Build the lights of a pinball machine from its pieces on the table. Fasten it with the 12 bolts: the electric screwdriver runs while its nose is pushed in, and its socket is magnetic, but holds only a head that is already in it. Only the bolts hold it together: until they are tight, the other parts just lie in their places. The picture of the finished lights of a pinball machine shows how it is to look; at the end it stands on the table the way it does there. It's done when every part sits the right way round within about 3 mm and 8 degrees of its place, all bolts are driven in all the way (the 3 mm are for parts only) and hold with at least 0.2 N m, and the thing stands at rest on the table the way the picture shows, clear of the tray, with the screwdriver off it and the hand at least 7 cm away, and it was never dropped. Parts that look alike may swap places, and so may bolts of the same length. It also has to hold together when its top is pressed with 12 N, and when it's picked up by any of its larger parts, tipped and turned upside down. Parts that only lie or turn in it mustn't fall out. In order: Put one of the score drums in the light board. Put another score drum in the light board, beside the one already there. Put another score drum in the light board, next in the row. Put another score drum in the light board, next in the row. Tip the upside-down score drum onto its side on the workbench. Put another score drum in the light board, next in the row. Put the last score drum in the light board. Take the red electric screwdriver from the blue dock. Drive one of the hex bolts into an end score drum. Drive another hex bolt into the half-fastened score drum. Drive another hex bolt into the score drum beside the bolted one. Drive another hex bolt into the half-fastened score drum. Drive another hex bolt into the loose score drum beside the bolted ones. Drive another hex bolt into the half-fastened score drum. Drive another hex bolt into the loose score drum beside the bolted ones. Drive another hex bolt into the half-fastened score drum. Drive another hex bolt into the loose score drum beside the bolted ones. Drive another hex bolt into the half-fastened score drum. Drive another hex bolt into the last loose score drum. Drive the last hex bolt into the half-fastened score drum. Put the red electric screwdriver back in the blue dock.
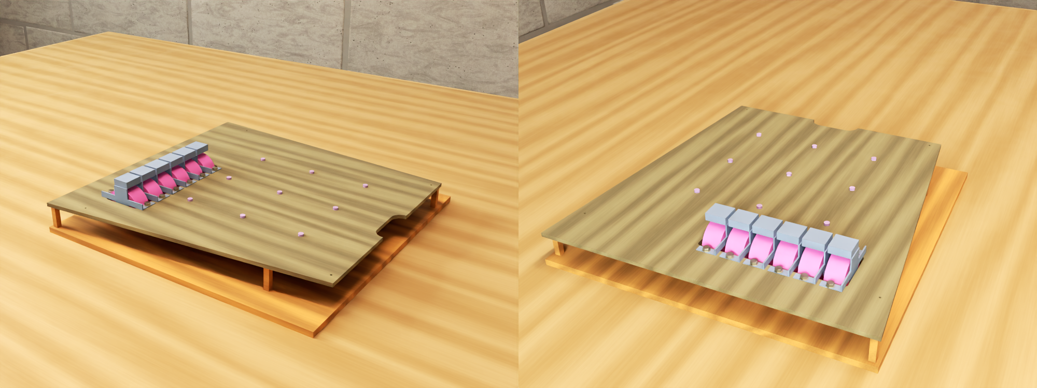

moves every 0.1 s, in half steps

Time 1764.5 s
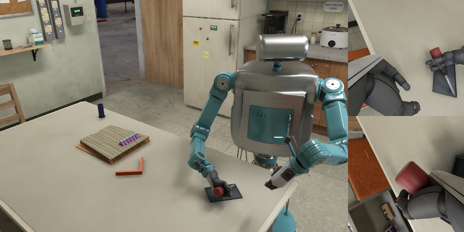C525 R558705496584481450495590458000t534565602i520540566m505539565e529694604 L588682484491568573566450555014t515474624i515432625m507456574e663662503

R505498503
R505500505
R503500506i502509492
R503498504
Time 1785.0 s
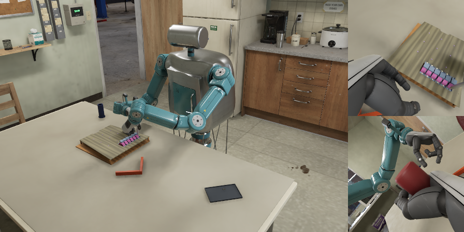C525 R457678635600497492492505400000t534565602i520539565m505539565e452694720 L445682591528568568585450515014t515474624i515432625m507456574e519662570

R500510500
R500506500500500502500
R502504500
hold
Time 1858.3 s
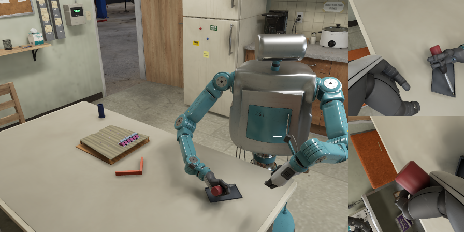C525 R556702498582463456510584447000t534565602i521540565m506539565e509682604 L588682486490568573566450556014t515474624i515432625m507456574e663662506

R492506503500510500500m499508492
R496502501
Ri501509492
hold
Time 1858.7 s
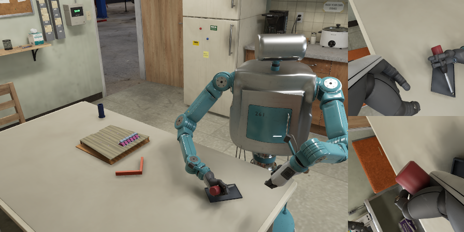C525 R554703499580462453508584447000t534565602i521540565m505539565e510682606 L588682486490568573566450556014t515474624i515432625m507456574e663662506

hold
hold
Rm500508492
hold
hold
Ri500509492
hold
hold
hold
Rm501508492
hold
hold
hold
Ri502508492
hold
hold
hold
Rm499508492
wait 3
Ri500509492
R503500504
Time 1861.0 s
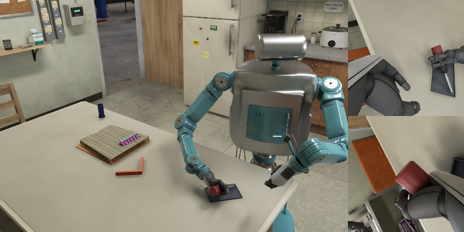C525 R554703499580462453508584447000t534565602i520540565m505539565e510682606 L588682486490568573566450556014t515474624i515432625m507456574e663662506

R505500505
R505500507
R503498506
R503500504
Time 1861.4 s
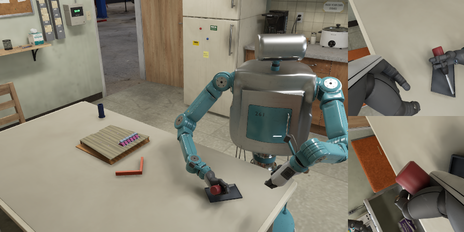C525 R555703500580463453508584447000t534565602i520540565m505539565e509682607 L588682486490568573566450556014t515474624i515432625m507456574e663662506

R502500502
R502498502m501508492
R502498502i502509492
R502498502
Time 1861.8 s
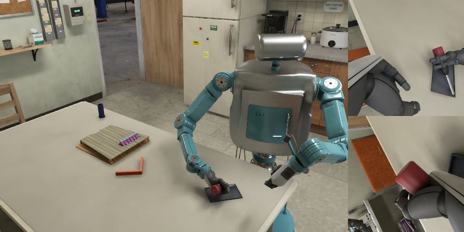C525 R556703500580463453508584447000t534565602i520540565m506539565e509682607 L588682486490568573566450556014t515474624i515432625m507456574e663662506

R502498502
R500496502
hold
R500496500
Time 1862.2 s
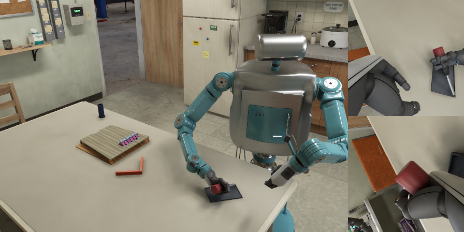C525 R556702500580462453508584447000t534565602i521540565m506539565e509682607 L588682486490568573566450556014t515474624i515432625m507456574e663662506

hold
Rm499508492
R500500502
R500502502i501509492
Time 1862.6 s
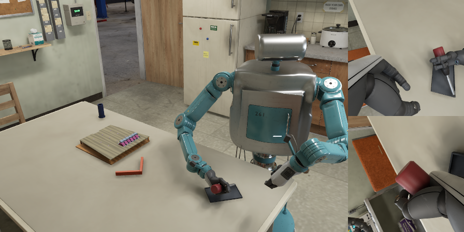C525 R556702500580462453508584447000t534565602i521540565m505539565e509682607 L588682486490568573566450556014t515474624i515432625m507456574e663662506

hold
hold
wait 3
Rm501508492
hold
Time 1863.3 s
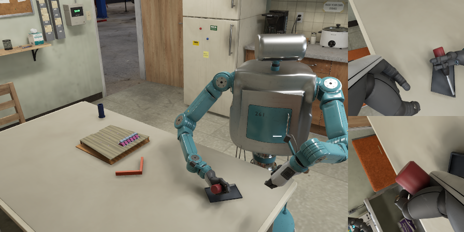C525 R556702501580462453508584446000t534565602i520540565m506539565e509682607 L588682486490568573566450556014t515474624i515432625m507456574e663662506

R500500500i501509492
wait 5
Rm500508492
hold
hold
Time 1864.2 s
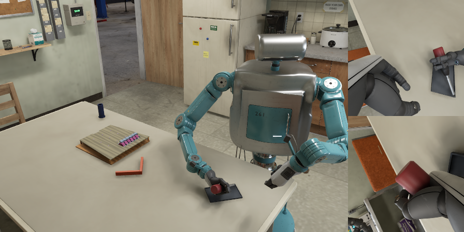C525 R556702501580462453508584447000t534565602i520540565m506539565e509682607 L588682486490568573566450556014t515474624i515432625m507456574e663662506

hold
Rm499508492
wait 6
Rm501507492
hold
hold
hold
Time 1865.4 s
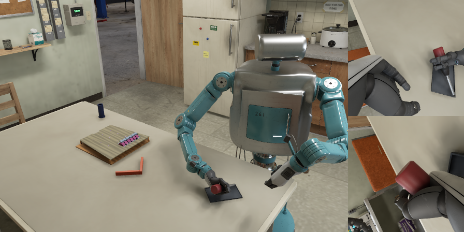C525 R556702501580462453508584447000t534565602i520540565m506539565e509682607 L588682486490568573566450556014t515474624i515432625m507456574e663662506

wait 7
Rm500508492
hold
hold
hold
Rm499507492
hold
hold
hold
R500492498
R495482495
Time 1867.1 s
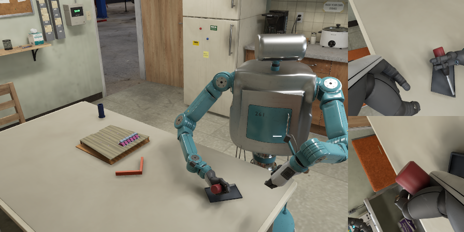C525 R556702500580462453508584447000t534565602i520540565m505539565e509682607 L588682486490568573566450556014t515474624i515432625m507456574e663662506

R497468494495500505500
R504458501486498511500m501507492
R514450510476496516500
R519448515473494519500
